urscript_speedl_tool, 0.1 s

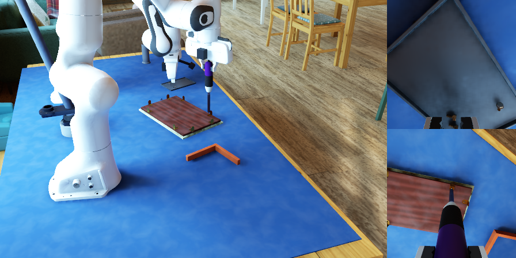R 49 533 1445, 0 100 0, 77 0 -64, 31. L -113 730 1824, 0 100 0, -3 0 -100, 18. Camera 758, -1 49 87, 100 2 0

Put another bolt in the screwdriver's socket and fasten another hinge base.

speedl(in_tool([-0.004, 0.004, 0.015, 0.00, 0.00, 0.00]), a=5) # right
rq_move(254) # right
speedl(in_tool([0.001, 0.005, 0.015, 0.00, 0.00, 0.00]), a=5) # left
rq_move(197) # left
